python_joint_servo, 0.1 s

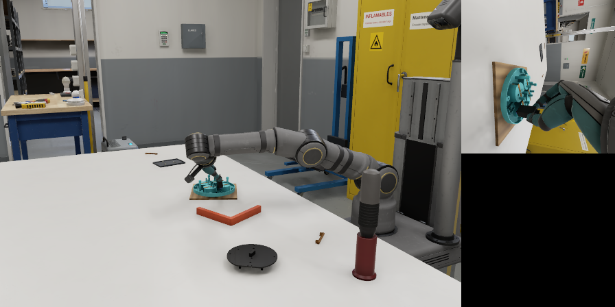R joints 3 58 -23 38 -37 105 56, 486 -235 68, -64 -11 -76, -1 -99 16, 4, tips 13 27 104, 13 50 105, 5 38 52. Torso joints 310. Base. Camera 976 930 448, -41 -88 -23, -91 42 -1
arm.servo_j([0.056, 1.004, -0.407, 0.656, -0.651, 1.839, 0.972])
arm.gripper.move(0.004)
arm.move_thumb(0.013, 0.027, 0.104)
arm.move_index(0.013, 0.050, 0.105)
arm.move_middle(0.005, 0.038, 0.052)
torso.move(0.310)
base.move(0.000, 0.000, 0.000)

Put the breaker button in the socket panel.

arm.servo_j([0.046, 1.056, -0.424, 0.639, -0.680, 1.848, 0.977])
arm.gripper.move(0.000)
arm.move_thumb(0.016, 0.051, 0.094)
arm.move_index(0.018, 0.027, 0.094)
